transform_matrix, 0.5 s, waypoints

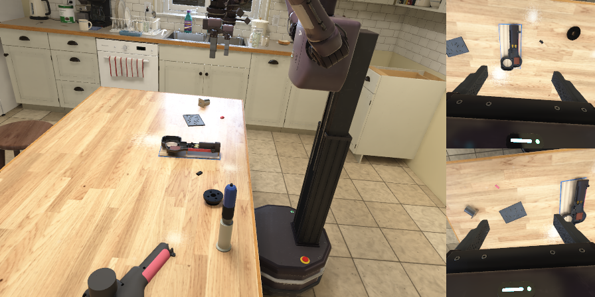R 421 -251 416, 0 1 -100, 0 100 1, 110. L 472 96 476, 0 0 -100, 0 100 0, 110. Base. Camera 431 1302 725, -2 -88 -48, -100 -2 9
right matrix: -1.000 0.001 -0.001 0.421 0.001 1.000 0.005 -0.251 0.001 0.005 -1.000 0.416; gripper: 0.110
left matrix: -1.000 0.000 -0.002 0.472 0.000 1.000 0.004 0.096 0.002 0.004 -1.000 0.476; gripper: 0.110
base: 0.000 0.000 0.000

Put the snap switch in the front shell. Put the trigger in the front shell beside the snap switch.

right matrix: -1.000 0.000 0.000 0.421 0.000 1.000 -0.001 -0.247 0.000 -0.001 -1.000 0.416
left matrix: -1.000 -0.001 -0.001 0.472 -0.001 1.000 -0.003 0.100 0.001 -0.003 -1.000 0.476
base: 0.000 0.002 0.000
